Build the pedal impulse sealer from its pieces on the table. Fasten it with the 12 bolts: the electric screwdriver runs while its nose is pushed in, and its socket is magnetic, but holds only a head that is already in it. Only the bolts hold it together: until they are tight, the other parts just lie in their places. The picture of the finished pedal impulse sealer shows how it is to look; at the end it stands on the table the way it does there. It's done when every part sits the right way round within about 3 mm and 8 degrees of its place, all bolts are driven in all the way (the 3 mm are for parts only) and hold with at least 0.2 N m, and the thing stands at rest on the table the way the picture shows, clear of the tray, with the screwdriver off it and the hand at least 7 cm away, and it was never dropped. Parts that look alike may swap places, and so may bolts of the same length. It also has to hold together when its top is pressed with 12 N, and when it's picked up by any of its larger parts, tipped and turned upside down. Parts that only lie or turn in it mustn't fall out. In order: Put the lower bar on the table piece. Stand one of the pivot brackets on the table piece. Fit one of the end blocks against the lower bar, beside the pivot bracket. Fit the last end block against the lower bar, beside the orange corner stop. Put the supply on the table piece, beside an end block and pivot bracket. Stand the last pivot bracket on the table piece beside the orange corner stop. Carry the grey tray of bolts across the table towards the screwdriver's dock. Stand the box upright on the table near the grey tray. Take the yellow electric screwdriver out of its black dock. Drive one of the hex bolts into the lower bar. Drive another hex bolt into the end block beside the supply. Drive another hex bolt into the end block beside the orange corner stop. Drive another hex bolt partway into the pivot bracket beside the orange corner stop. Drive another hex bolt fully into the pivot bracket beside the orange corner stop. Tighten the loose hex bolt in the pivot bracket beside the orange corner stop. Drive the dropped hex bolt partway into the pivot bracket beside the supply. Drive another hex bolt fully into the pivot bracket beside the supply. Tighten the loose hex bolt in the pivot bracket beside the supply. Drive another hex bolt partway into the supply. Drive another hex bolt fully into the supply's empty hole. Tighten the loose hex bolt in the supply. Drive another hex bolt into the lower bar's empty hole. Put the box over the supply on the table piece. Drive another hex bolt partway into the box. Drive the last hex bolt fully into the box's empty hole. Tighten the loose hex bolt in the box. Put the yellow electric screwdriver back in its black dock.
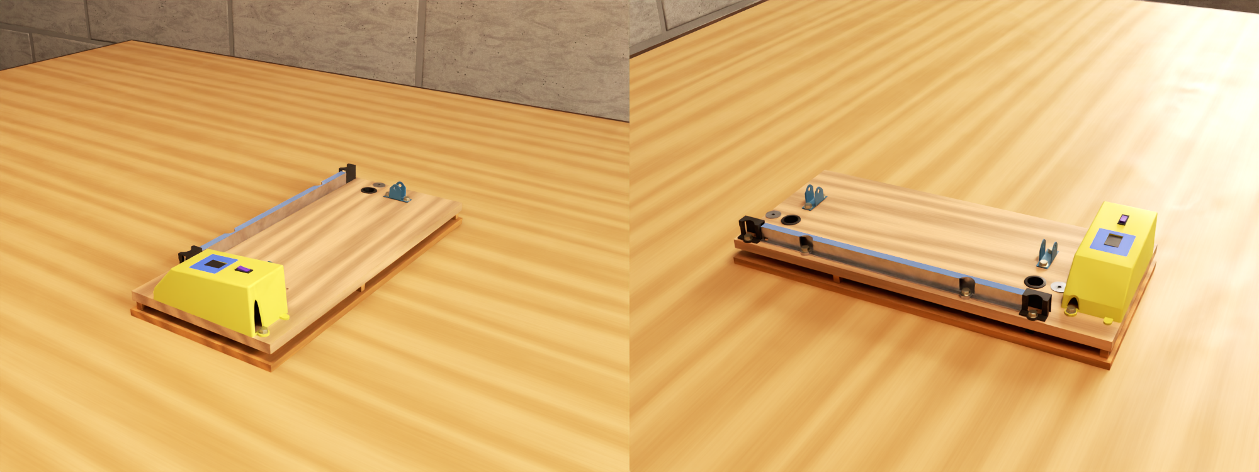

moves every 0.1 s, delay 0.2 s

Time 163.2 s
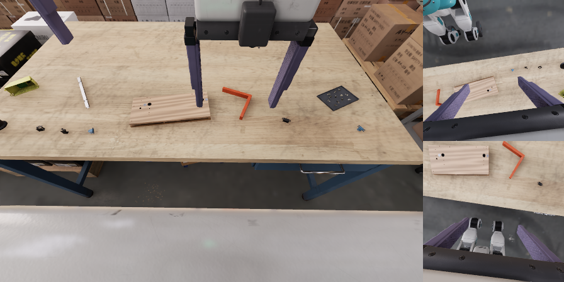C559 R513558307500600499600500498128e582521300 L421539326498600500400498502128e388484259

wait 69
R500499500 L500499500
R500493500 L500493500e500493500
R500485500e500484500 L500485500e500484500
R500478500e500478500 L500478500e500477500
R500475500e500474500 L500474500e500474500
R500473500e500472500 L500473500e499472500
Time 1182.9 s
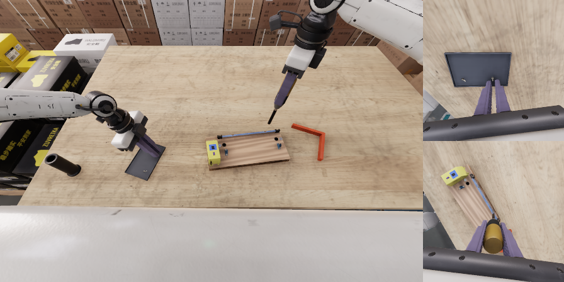C559 R557594346501600499552500585034e606537290 L448645323530595496519498598010e386538283

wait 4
L500501500500500500497
hold
hold
L500501499500500500497
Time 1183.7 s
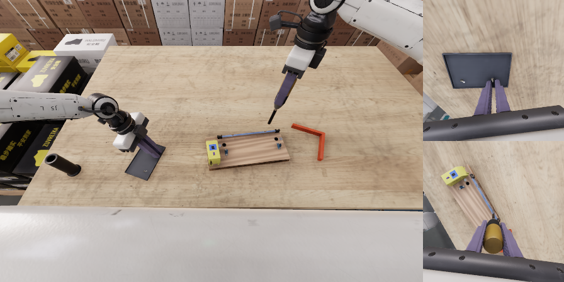C559 R557594346501600499552500585034e606537290 L449646323531595496519498598009e386539284

hold
hold
hold
L500501499500500500504
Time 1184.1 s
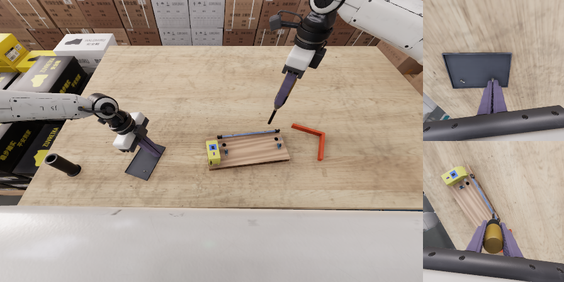C559 R557594346501600499552500585034e606537290 L449646323531595496519498598002e386539284

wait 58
R500498500500501500500 L500499500
R499497499500502500500 L500496500500501500500
R498494498500504500500 L504491505502505498500
R498492496500507500500 L509487510505510497500
R498493495500509500500 L516485517509517495500
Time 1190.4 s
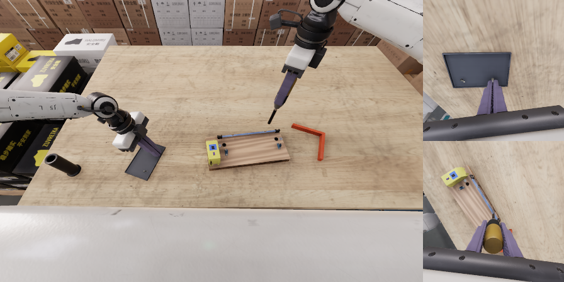C559 R557594346501600499554500584034e606537290 L449645323531595496521497598002e386538283

R498494494500509500500 L523482525512523493500
R497495494500509500500 L530484528514527492500
R496496493499510500500 L535486528517528492500
R496498492499510500500 L539490526518528492500
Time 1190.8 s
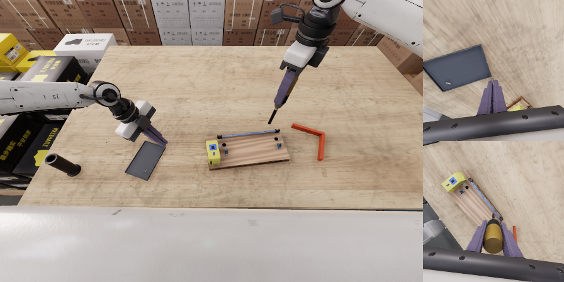C559 R556591344501600500565500576034e606536289 L457638332539592500547480586002e388539285

R496498492500509500500 L542494524519527492500
R497499492500509500500 L544498520520527493500
R497499491500509501500 L546499517521526493500
R496499491500509501500 L548499514522525494500e522514510
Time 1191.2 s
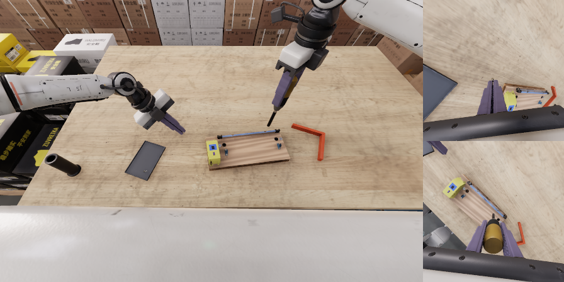C559 R554590340501600499575500566034e607536289 L475634343551586505573454550002e395544290

R496499491500510500500 L549498510522525494500
R496499491499510500500 L549497506523525495500
R496500492499509500500 L549498502524524495500
R497499493500509500500 L550498497524523495500
